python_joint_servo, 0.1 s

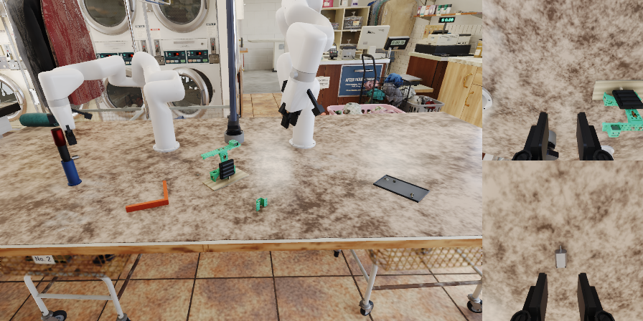R joints 20 -75 -81 135 -73 86 28, 163 -713 101, 0 1 -100, 80 60 1, 31. L joints -32 -22 39 132 25 79 35, 381 209 231, -21 -17 -96, 63 -77 0, 29. Camera 1271 55 525, -89 -2 -45, 0 100 -3
right.servo_j([0.343, -1.310, -1.413, 2.359, -1.267, 1.500, 0.497])
right.gripper.move(0.031)
left.servo_j([-0.553, -0.388, 0.685, 2.304, 0.437, 1.380, 0.619])
left.gripper.move(0.029)

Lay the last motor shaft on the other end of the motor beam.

right.servo_j([0.346, -1.312, -1.431, 2.363, -1.288, 1.486, 0.497])
left.servo_j([-0.553, -0.388, 0.684, 2.304, 0.438, 1.380, 0.618])
